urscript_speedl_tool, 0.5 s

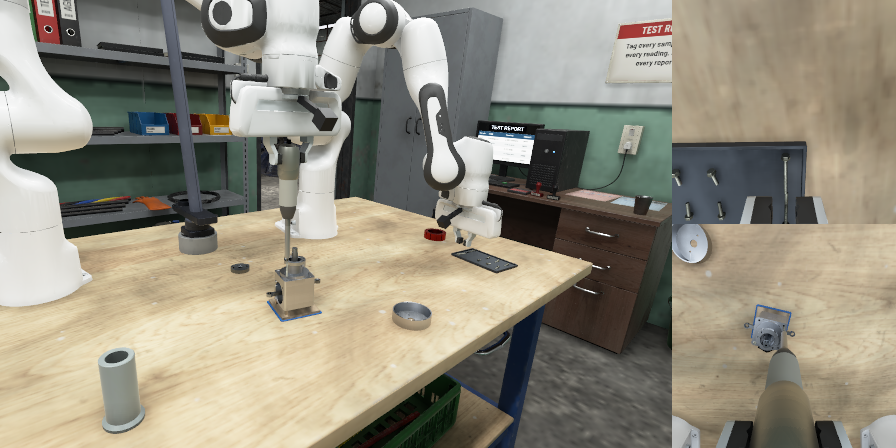R -76 83 675, 0 100 0, -75 0 -66, 37. L 378 342 1059, 0 100 0, -55 0 84, 14. Camera 389, 1 28 96, 100 -5 0

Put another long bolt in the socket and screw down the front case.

speedl(in_tool([-0.001, -0.001, 0.021, 0.00, 0.00, 0.00]), a=5) # right
rq_move(255) # right
speedl(in_tool([0.000, 0.000, 0.000, 0.00, 0.00, 0.00]), a=5) # left
rq_move(210) # left
